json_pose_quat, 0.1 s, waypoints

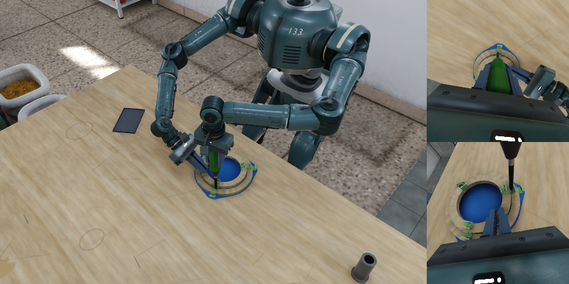R 512 7 799, -19 75 -63, 97 25 0, 7. L 536 91 925, 0 0 -100, 26 -96 0, 34. Base. Camera 1042 620 1759, -48 -51 -72, -70 71 -3
{"right": {"position": [0.512, 0.007, 0.799], "rotation": [0.339, -0.551, -0.716, -0.263], "gripper": 0.007}, "left": {"position": [0.536, 0.091, 0.925], "rotation": [0.000, -0.991, -0.133, -0.001], "gripper": 0.034}, "base": [0.000, 0.000, 0.000]}

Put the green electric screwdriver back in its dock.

{"right": {"position": [0.512, 0.006, 0.795], "rotation": [0.341, -0.552, -0.715, -0.261], "gripper": 0.008}, "left": {"position": [0.536, 0.091, 0.936], "rotation": [0.000, -0.991, -0.133, 0.001], "gripper": 0.000}}
